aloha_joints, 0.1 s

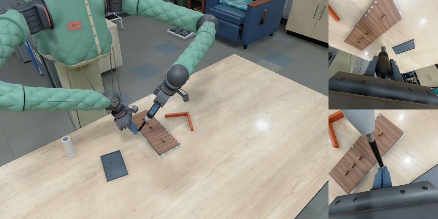R joints 91 39 -120 120 -127 44 48, 657 -47 836, 28 34 -90, 76 -65 -1, 2. L joints 77 36 -83 100 -73 80 91, 721 25 972, -33 -38 -87, 54 -83 16, 32. Torso joints 717. Base. Camera 1422 -450 1693, -61 46 -65, 62 78 -2
[1.336, 0.630, -1.456, 1.739, -1.279, 1.388, 1.590, 0.29, 1.587, 0.679, -2.098, 2.098, -2.210, 0.775, 0.833, 0.01, 0.717, 0.000, 0.000, 0.000]

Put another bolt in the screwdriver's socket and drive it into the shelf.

[1.326, 0.631, -1.450, 1.744, -1.290, 1.384, 1.409, 0.00, 1.584, 0.679, -2.097, 2.097, -2.216, 0.773, 0.835, 0.00, 0.719, 0.000, 0.000, 0.000]
